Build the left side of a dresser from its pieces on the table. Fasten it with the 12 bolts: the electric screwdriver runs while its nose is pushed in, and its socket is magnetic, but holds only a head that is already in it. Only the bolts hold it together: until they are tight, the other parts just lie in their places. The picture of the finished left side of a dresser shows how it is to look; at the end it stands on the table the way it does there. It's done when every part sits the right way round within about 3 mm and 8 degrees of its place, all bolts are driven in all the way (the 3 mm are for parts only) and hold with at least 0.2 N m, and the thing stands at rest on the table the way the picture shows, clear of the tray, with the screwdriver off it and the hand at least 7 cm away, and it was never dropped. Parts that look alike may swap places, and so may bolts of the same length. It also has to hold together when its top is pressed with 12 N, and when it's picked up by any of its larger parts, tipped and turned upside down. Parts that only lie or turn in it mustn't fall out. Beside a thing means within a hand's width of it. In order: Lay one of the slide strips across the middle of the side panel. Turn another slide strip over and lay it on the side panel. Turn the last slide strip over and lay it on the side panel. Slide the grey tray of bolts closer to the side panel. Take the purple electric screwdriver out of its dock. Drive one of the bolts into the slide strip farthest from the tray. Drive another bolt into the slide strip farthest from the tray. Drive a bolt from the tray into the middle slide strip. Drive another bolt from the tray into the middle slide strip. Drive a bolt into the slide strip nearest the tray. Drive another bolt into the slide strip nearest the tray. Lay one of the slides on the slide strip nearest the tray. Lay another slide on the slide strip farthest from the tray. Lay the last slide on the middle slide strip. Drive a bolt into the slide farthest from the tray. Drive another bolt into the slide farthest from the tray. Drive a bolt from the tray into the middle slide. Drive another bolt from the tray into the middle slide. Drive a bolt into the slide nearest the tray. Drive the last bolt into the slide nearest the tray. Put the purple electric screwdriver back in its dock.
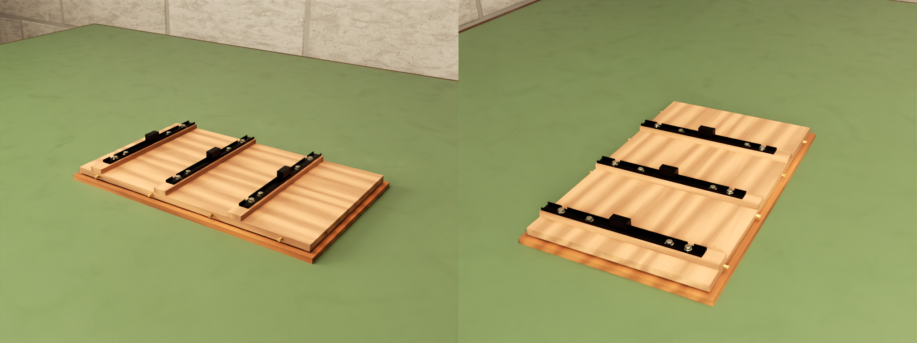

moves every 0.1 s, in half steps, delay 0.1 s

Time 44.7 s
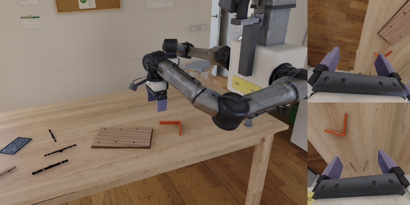C526 R519625593499600498465501594094e547606664 L497615468503600498464504593094e557601427

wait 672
R500496500 L500496500
R500482500e500482500 L500482500e500482500
R500466500e502462501 L500464500e500464500
R498456499e502450501 L500454500e500454500
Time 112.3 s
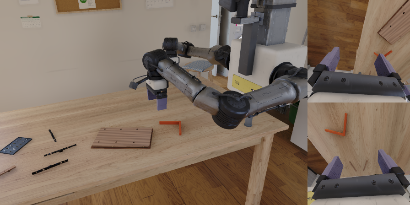C526 R519621593499600498465501594094e547602664 L498611468503600498464504593094e557597427

R500456500e500454500 L500458500e500456500
R500466500e500464500 L500468500
R500484500 L500484500
hold
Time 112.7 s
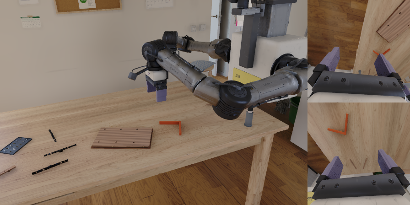C526 R519614592499600498465501594094e547595664 L497604468503600498464504593094e557590427

hold
R500498500
hold
hold
hold
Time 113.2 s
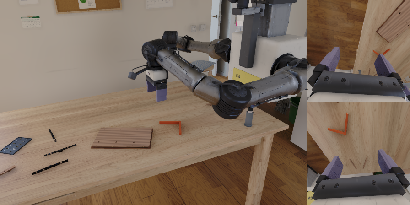C526 R519614593499600498465501594094e547595664 L498604468503600498464504593094e557590427

B500500499
B500501494
B500502486
B500503478
B500504471
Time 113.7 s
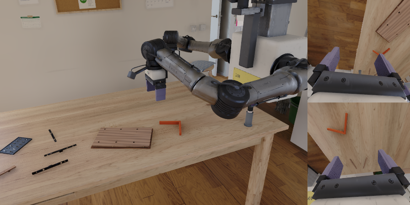C526 R521614595499600498467501594094e552595666 L496604471503600497466504594094e553590429

B500505464
B500506457
B499507451
B499508445
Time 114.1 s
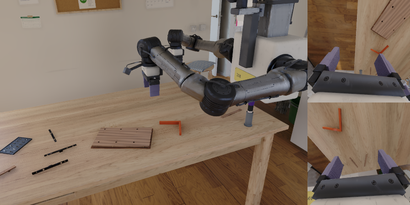C526 R530614604499600498478501598094e570595672 L491604485503600497477504597094e542590437

B499510439
B498511433
B497511429
B496511425
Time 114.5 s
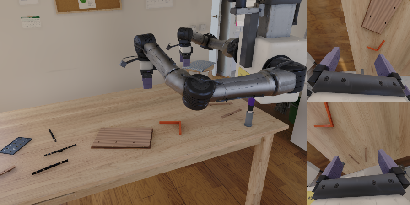C526 R547614617499600498497502600094e601595676 L486604507503600496496504600094e527590451

B495512422
B495513419
B494513418
B492512416
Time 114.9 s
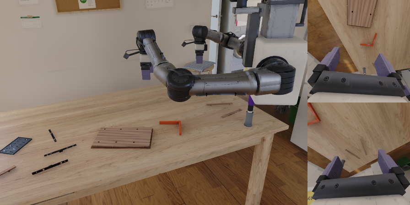C526 R573614629498600499521502598094e640595673 L488604536502600496520504598094e514590472

B491512416
B491512415
B491511416
B490510418
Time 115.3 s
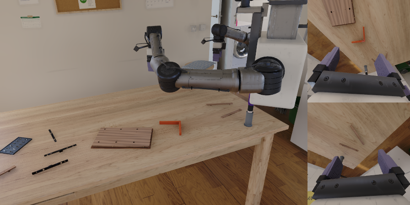C526 R604614634498600499545502589094e680595660 L498604565501600496544504590094e508590497

B490509421
B490508423
B490507427
B490506431
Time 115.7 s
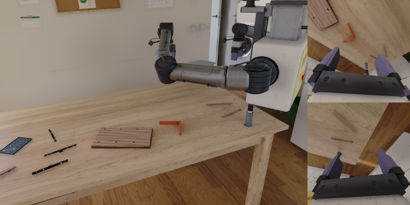C526 R635614632498600500564502576094e714595640 L516604590500600496564504577094e510590521

B491504436
B492503442
B493503448
B493503454
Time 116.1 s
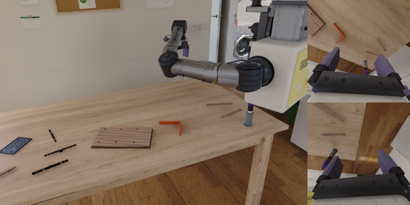C526 R660614626498600500578501563094e738595620 L535604607499600496577504564094e515590539

B494502460
B496501467
B497501475
B498501482
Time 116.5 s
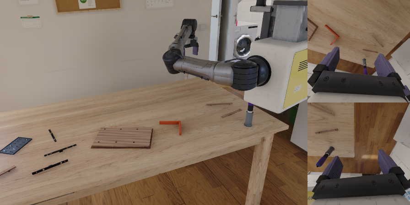C526 R674614620498600500584501554094e750595607 L548604615498600496584504555094e520590550

B498500490
hold
hold
hold
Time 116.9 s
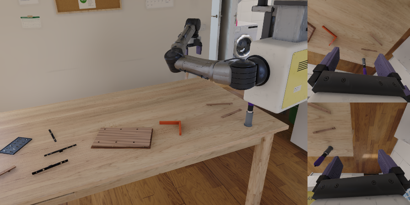C526 R677614619498600500586501552094e752595604 L551604617498600496585504553094e521590551

hold
hold
hold
hold
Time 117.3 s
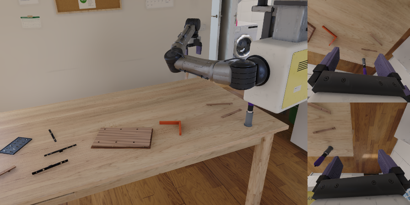C526 R677614619498600500585501552094e752595605 L551604617498600496585504553094e521590551

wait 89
L502502501500502500460
L504508501500504500460
L509516502500510500460e497494498
Re500500500 L516526502500518500500e495488496
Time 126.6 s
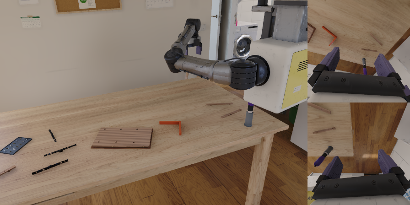C526 R677614619498600500585501552094e752595604 L552606617498600496586503551094e521590551

L520532503500526500500e495488496
L526542502500532500460e497490498
Re500500500 L529546502500536500468e497484498
L532550502500538500500e498484499
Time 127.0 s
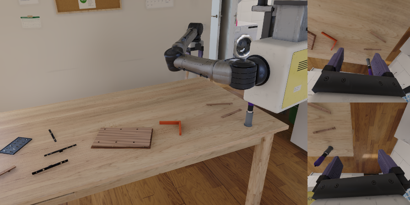C526 R677614619498600500586501552094e752594604 L556613618497600497595504532065e520587551

Re499506502 L532550502500538500500
L533546503501538498500e509512507
Re498508503 L532550505498536499500
L531544506500536500500e516518512
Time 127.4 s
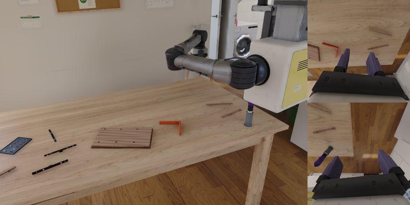C526 R677614619498600500586501552094e752593604 L562624619496600498600504504046e522589552

Re498512503 L534550506500538500500
L534544509501538498500e516518512
Re498514503 L534554506500536500500
L532542507500536500500
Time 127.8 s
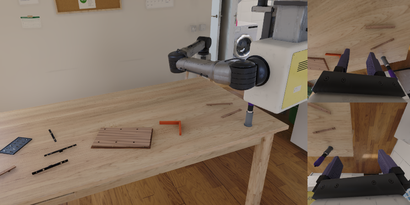C526 R677614619498600500585501552094e751596605 L569635621496600499597504476046e526594555

L534548506500538500500
L533552503500538500500
L531548499500538500500
L532546502500536500500
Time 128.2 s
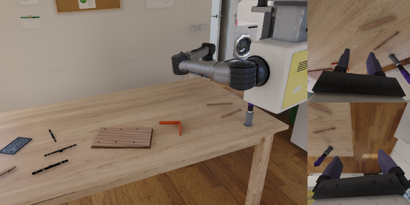C526 R677614619498600500585501552094e752595605 L576645623495600500587504450046e530599558

L532548505500536500500
L532546505500536500500e524536508
L530546503501538498500
L529546505501538498500
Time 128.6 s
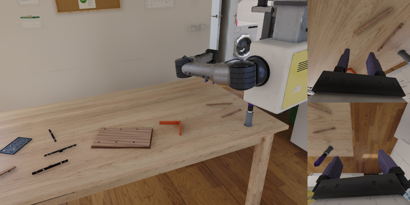C526 R677614619498600500585501552094e752596605 L583655624495600501569504428046e535606560

L531544506500536500500
L532544507500536500500
L534544506500538500500
L532546502502538501500
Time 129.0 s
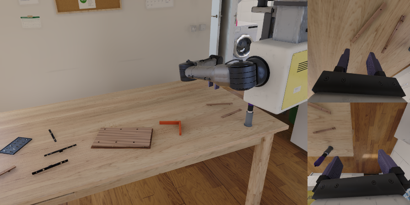C526 R677614619498600500586501552094e752596605 L590665626496600502547504412046e542611562

L532546502502536501500
L529550502500536500500
L528550504500536500500
L526546502500532500500
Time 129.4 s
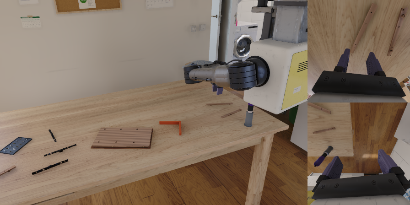C526 R677614619498600500585501552094e752596605 L596675627496600503521504402046e548616563

L523538503501526498500
L514526501501518498500
L507514501500512500500e510498503
hold
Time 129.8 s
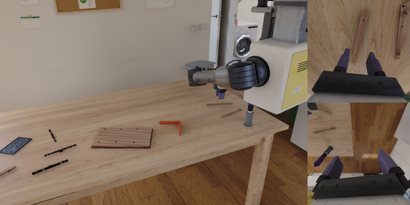C526 R677614619498600500585501552094e752595605 L601683628497600504503504400046e552618564

L502500501
hold
hold
hold
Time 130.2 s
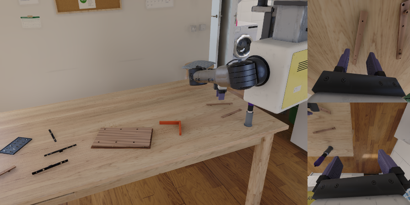C526 R677614619498600500585501552094e752595604 L601683628497600504502504400046e552618564

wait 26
L500502500500500500483
L500508503
L500518503
L502530504
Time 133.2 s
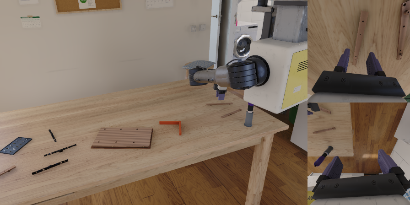C526 R677614619498600500586501552094e752595605 L601685628497600504502504400046e553619564

L502538504
L502540504
L500534503
L500526500
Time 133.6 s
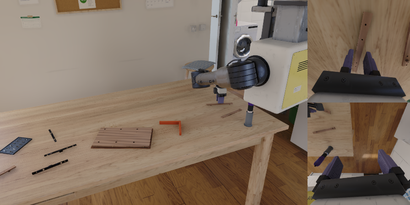C526 R677614619498600500586501552094e752595605 L602693629497600504502504400029e557623563

L500516500
L500510500
L500506500
hold
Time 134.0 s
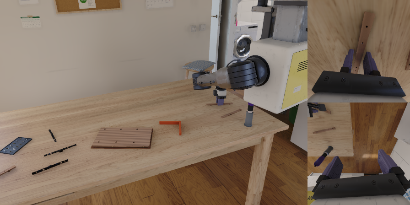C526 R677614619498600500585501552094e752595605 L602695629497600504502504400029e558624563

hold
L500500500500500500471
hold
hold
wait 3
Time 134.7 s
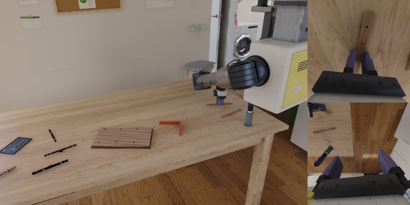C526 R677614619498600500586501552094e752595605 L602695629497600504502504400016e558624563

hold
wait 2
L499498502
L499492502
L500484500
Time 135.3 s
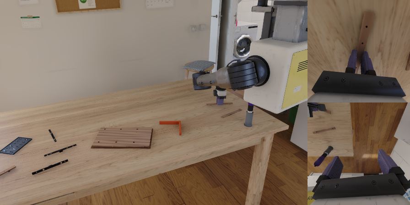C526 R677614619498600500585501552094e752595605 L601695629497600504502504400015e558624563

L498476499
L498472499
L500472500
L502480501
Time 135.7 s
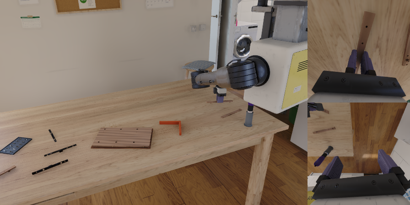C526 R677614619498600500585501552094e752595604 L601689629497600504502504400015e555621564

L500490500
hold
hold
hold
hold
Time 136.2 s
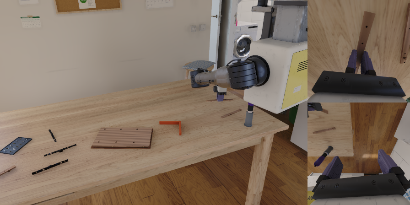C526 R677614619498600500585501552094e752595604 L601688629497600504502504400015e555621564

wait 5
L500498500
L500492500
L496484499500498500500
L482476491500494500500
L462474481500490500500e450482486
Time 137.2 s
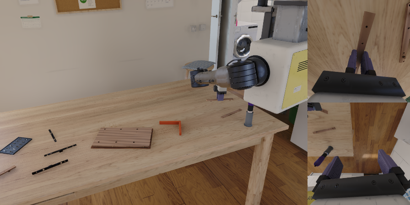C526 R677614619498600500585501552094e752595604 L601686629497600504503504400015e552619563

L442478467500486500500
L426484458500482500500
L416492452500478500500
L408496449500476500500
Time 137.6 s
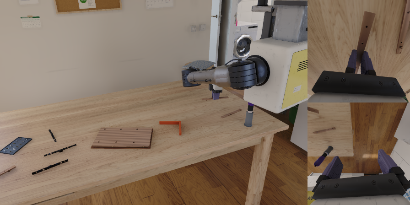C526 R677614619498600500585501552094e752594604 L587681621496600505515505401015e535617556

L407498448498476499500e416492442
L407496448498478499500
L408496452499478502500
L411498451499476502500
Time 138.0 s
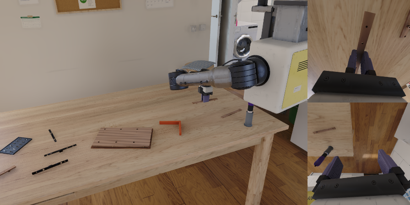C526 R677614619498600500585502552094e752594604 L567680610496600504531505405015e518616543

L412500450498476499500
L411500446498476499500
L408500446500476500500e445486427
L408498449500476500500
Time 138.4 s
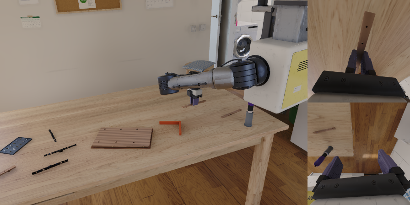C526 R677614619498600500585502552094e752594604 L547680598496600503548504412015e506614527

L408492449500478500500
L409490447499478502500
L407492448499476502500
L405494449500476500500
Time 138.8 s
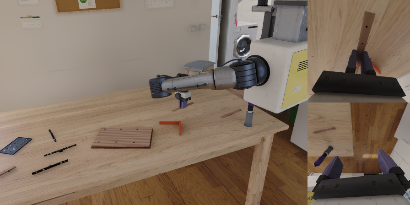C526 R677614619498600500585502552094e752594604 L527679586495600502562505422015e497611511

L407496450500476500500
L410496450500476500500e478480434
L411496448500476500500
L408496446500476500500
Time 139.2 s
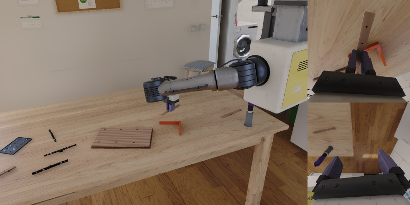C526 R677614619498600500585501552094e752595604 L507678575495600501575505435015e492608496

L408498446500476500500
L407498450500478500500
L407496450499478502500
L405494446499476502500e496482456
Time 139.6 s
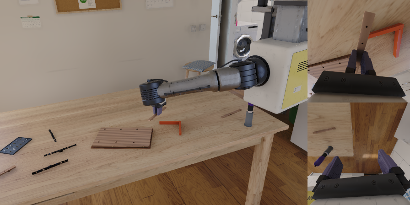C526 R677614619498600500586501552094e752595604 L487677563495600500586504449015e490606484

Re500502500 L406494445500476500500
L407494448500476500500
L410496450500476500500
L410496450502476501500
